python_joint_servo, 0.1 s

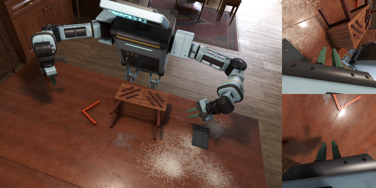R joints 115 57 -69 94 -91 108 -101, 524 -366 236, 0 0 -100, 67 74 -1, 18. L joints 53 86 -28 103 -54 82 -29, 395 397 153, -8 -65 -76, -62 -56 55, 20. Torso joints 384. Base. Camera 1159 258 1019, -67 -14 -73, -30 95 9
right.servo_j([2.004, 0.999, -1.206, 1.649, -1.582, 1.880, -1.759])
right.gripper.move(0.018)
left.servo_j([0.923, 1.498, -0.495, 1.798, -0.936, 1.432, -0.510])
left.gripper.move(0.020)
torso.move(0.384)
base.move(0.000, 0.000, 0.000)

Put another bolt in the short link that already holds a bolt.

left.servo_j([0.822, 1.541, -0.526, 1.665, -0.849, 1.372, -0.973])
